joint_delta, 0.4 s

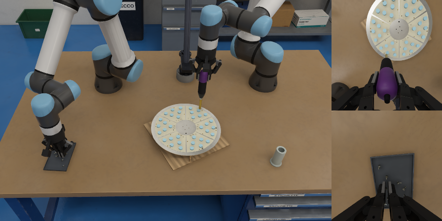R joints -31 16 121 137 90 159, 546 -554 43, 0 -1 -100, -17 -99 1, 4. L joints 39 -7 111 104 90 33, 308 46 254, 0 -1 -100, -11 -99 1, 35. Camera 1305 -138 1034, -71 2 -70, 2 100 0

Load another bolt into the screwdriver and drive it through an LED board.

R501510504514500512503 L500500499498500500490
